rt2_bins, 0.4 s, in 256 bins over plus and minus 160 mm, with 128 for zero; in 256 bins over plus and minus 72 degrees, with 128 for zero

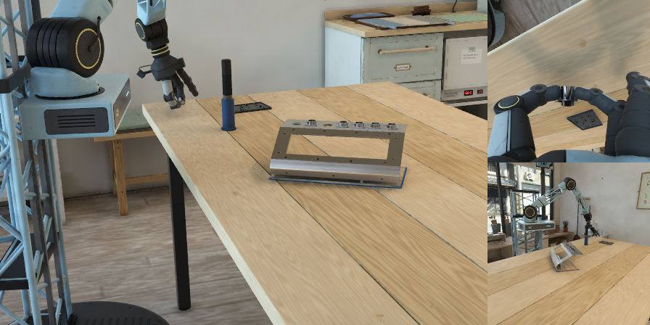R 278 692 32, 27 3 -96, 21 97 9, 19, tips 0 -24 158, 30 108 169, 0 18 160, -30 108 170. Camera 409 -1680 579, 3 95 -31, 100 -4 -3

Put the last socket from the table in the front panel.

0 132 128 123 123 85 128 248 128 128 128 128 128 128 128 128 128 128 128 128
